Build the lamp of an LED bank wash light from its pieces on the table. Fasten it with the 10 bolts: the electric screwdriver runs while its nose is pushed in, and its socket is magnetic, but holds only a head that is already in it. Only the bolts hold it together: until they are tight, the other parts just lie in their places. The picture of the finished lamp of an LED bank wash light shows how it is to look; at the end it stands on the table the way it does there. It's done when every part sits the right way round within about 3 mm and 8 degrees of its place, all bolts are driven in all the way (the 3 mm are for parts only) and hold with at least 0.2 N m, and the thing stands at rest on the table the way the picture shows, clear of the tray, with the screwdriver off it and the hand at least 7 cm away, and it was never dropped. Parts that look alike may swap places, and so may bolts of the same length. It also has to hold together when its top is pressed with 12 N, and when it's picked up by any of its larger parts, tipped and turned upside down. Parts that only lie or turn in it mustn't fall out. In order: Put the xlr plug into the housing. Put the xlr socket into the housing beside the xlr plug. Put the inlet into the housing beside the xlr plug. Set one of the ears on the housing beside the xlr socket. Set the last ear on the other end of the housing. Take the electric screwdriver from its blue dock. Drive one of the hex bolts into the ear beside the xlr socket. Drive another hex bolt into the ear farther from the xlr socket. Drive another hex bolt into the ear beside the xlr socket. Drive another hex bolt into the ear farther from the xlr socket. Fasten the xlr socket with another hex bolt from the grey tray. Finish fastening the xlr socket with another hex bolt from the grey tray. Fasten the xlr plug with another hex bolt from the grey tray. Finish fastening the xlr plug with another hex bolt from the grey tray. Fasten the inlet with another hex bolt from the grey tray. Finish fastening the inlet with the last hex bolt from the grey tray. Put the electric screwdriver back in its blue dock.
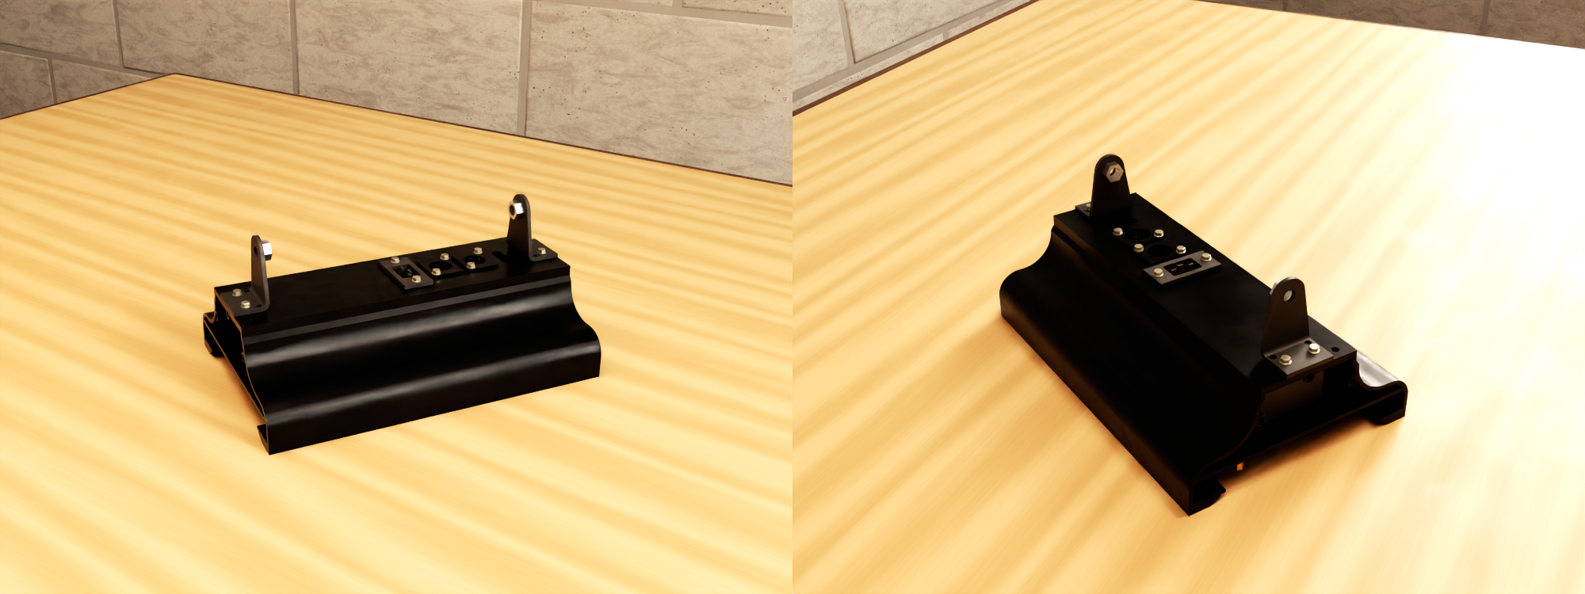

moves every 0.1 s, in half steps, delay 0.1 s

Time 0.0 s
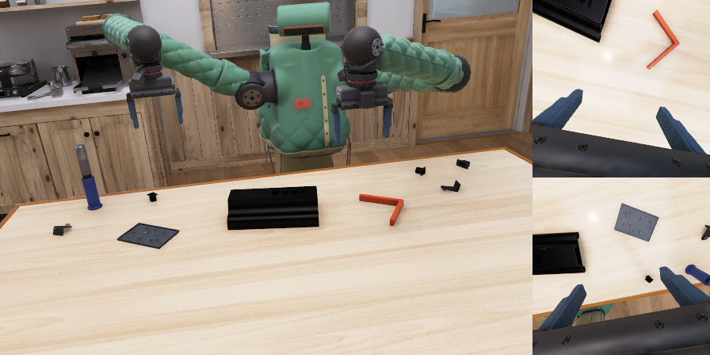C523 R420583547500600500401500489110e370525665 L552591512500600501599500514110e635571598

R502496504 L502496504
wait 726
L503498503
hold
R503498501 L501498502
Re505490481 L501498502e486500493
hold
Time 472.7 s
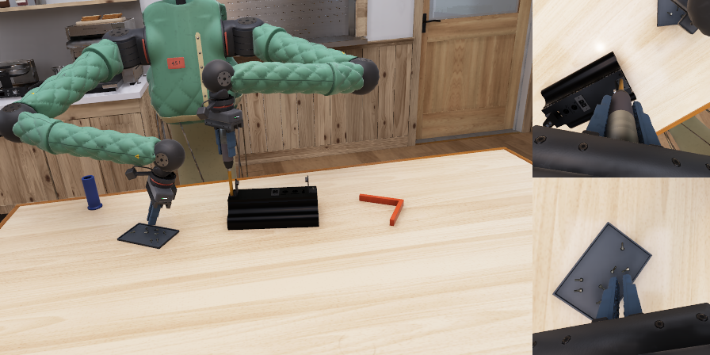C523 R404650534461592503467483593008e309578575 L463609547499600499426499567031e570571615

R499502503479546502500e511518500 L501506502
R498498501486530502500 L501506502
R498498501492516501500
hold
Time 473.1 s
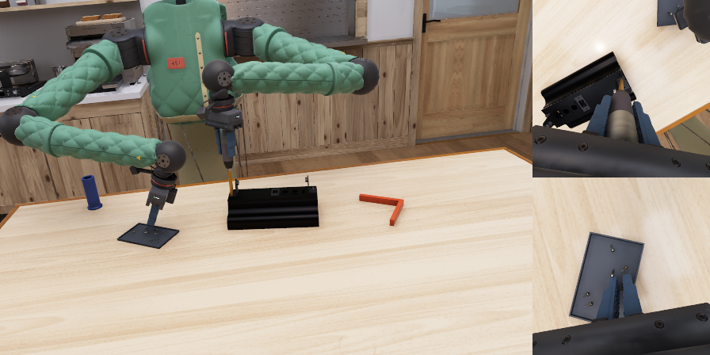C523 R404651535460591502501499600008e309581575 L463609547498600499426499567031e570571615

hold
R501498502500500500500
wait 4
R499498503
R499506503
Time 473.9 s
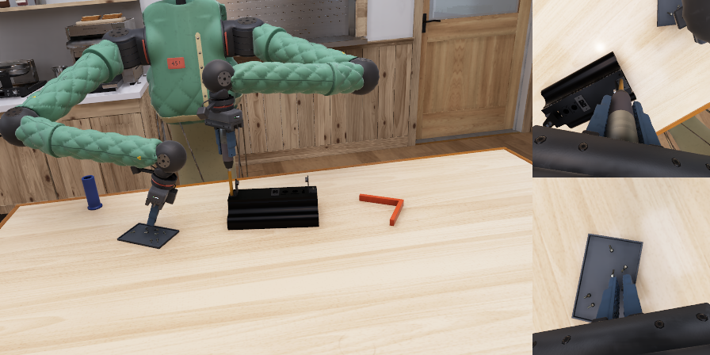C523 R404651535459591502504500600008e310581575 L463609547498600499426499567031e570571615

R498514501
R498514501
R499514503
R499510503
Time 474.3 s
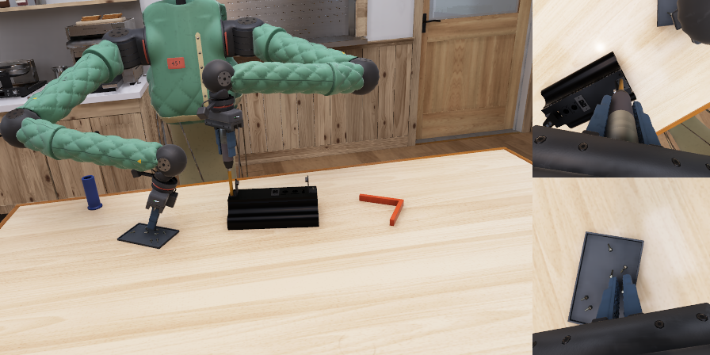C523 R404654535459591502504500600008e310583576 L463609547498600499426499567031e570571615

R499506503
hold
hold
hold
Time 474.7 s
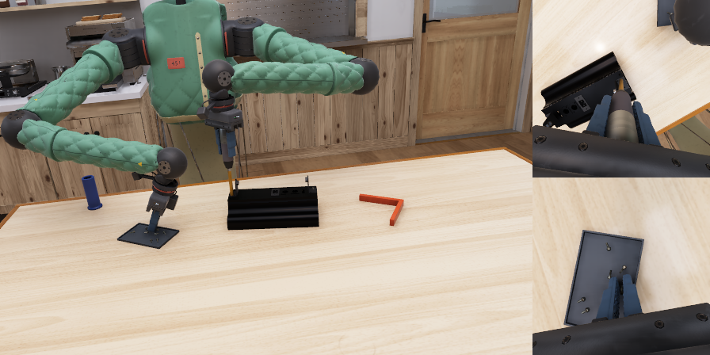C523 R403656535459591502504500600008e310584576 L463609547498600499426499567031e570571615

R500498500
hold
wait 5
R500500500
R500502500
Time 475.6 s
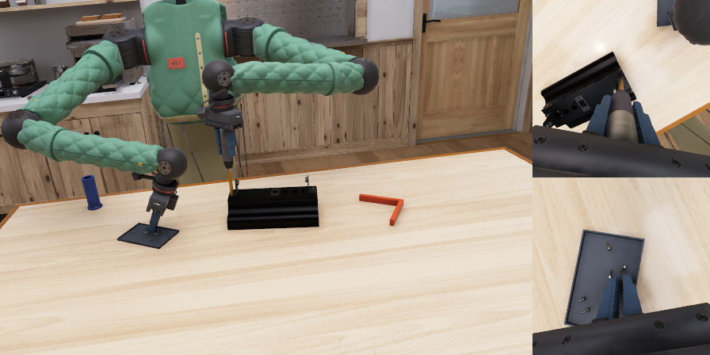C523 R404656535459591502504500600008e310584576 L463609547498600499426499567031e570571615

R499502503
hold
hold
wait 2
Re509540511
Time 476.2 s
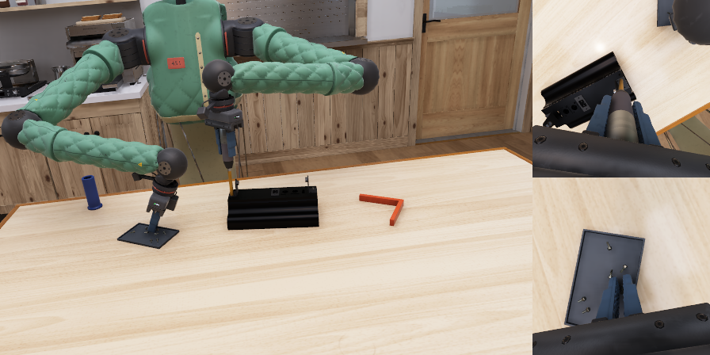C523 R404656535459591502504500600008e310584576 L463609547498600499426499567031e570571615

hold
R499502503
hold
hold
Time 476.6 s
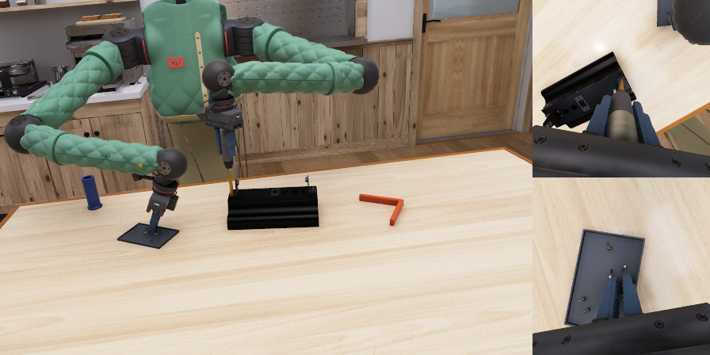C523 R404656535459591502504500600008e310588577 L463609547498600499426499567031e570571615

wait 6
R499502503500500500492
hold
hold
hold
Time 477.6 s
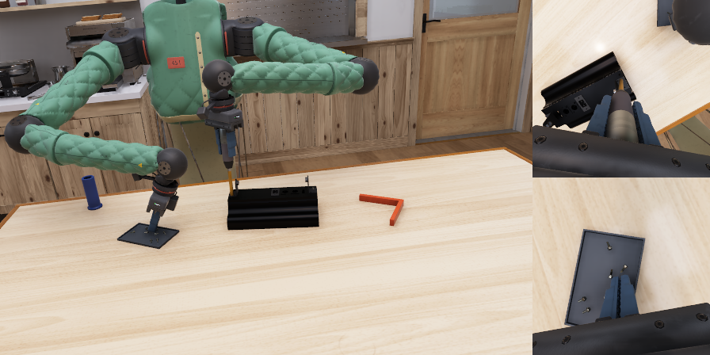C523 R404656535459591502504500600002e310588577 L463609547498600499426499567031e570571615

R499500503 L499504503
R499494503 L499500503
R499486503 L501494502
R499476503 L499486503
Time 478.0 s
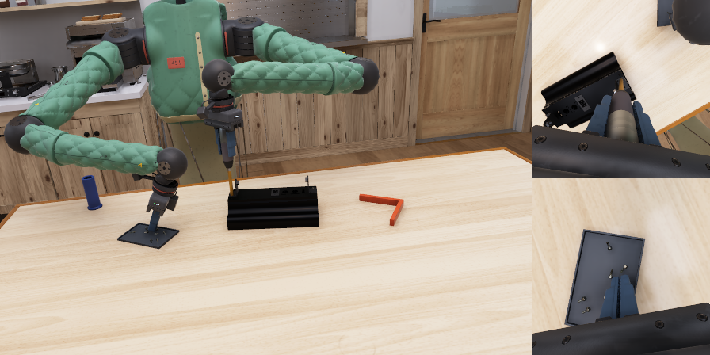C523 R404656535459591502504500600002e310588577 L463608547498600499426499567031e570571615

R500472504 L499474503
R502476504 L497460503
R501482502 L497452503
L497460503
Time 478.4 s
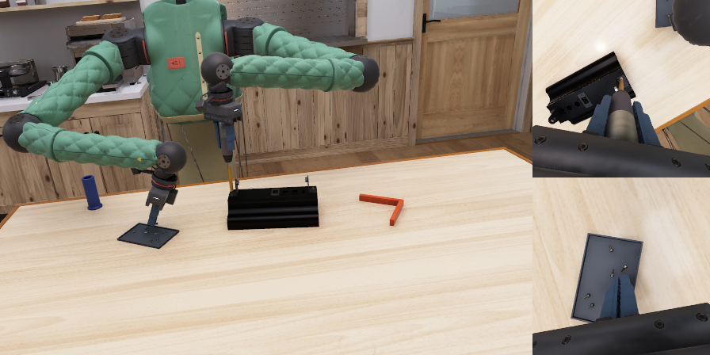C523 R404651535459591502504500600002e309587577 L463603547499600499426500567031e569569614

L497474503
R498498501 L499488503
hold
hold
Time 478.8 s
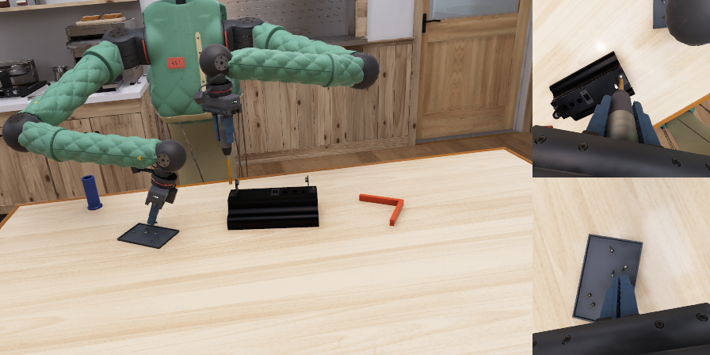C523 R404650535459591502504500600002e309586577 L463599547499600499426500567031e569566613

hold
hold
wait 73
L499494503
R498496501503494497500 L499486503
